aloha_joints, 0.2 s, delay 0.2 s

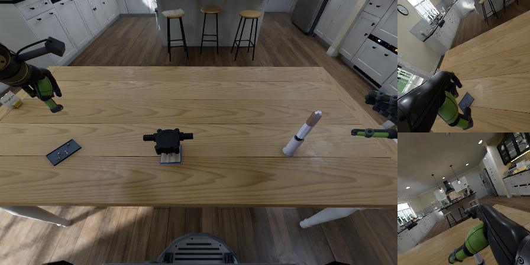R joints 67 120 -90 126 -109 -24 -100, 385 -408 319, 65 71 -26, 75 -56 34, 96, tips 15 -12 123, 21 106 124, 4 106 126, -12 107 122, -27 103 103. L joints 106 76 -89 114 66 -89 65, 463 401 287, 0 1 -100, -87 -50 0, 34, tips 15 -13 109, 15 -80 110, 6 -44 74, -10 -40 66, -21 -39 59. Torso joints 384. Base. Head 0 50. Camera 97 0 588, 64 0 -77, 0 -100 0
[1.859, 1.330, -1.559, 1.982, 1.157, -1.547, 1.128, 0.35, 0.015, -0.013, 0.109, 0.015, -0.080, 0.110, 0.006, -0.044, 0.074, -0.010, -0.040, 0.066, -0.021, -0.039, 0.059, 1.161, 2.089, -1.565, 2.195, -1.897, -0.414, -1.753, 1.00, 0.015, -0.012, 0.123, 0.021, 0.106, 0.124, 0.004, 0.106, 0.126, -0.012, 0.107, 0.122, -0.027, 0.103, 0.103, 0.384, 0.000, 0.000, 0.000, 0.000, 0.872]

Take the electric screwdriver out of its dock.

[1.859, 1.329, -1.559, 1.981, 1.157, -1.548, 1.128, 0.35, 0.015, -0.013, 0.110, 0.015, -0.080, 0.110, 0.006, -0.044, 0.074, -0.010, -0.040, 0.065, -0.021, -0.039, 0.059, 1.109, 1.875, -1.852, 1.941, -1.854, -0.760, -1.681, 1.00, 0.015, -0.012, 0.123, 0.020, 0.106, 0.124, 0.004, 0.105, 0.125, -0.012, 0.107, 0.121, -0.027, 0.103, 0.103, 0.384, 0.000, 0.000, 0.000, 0.001, 0.872]
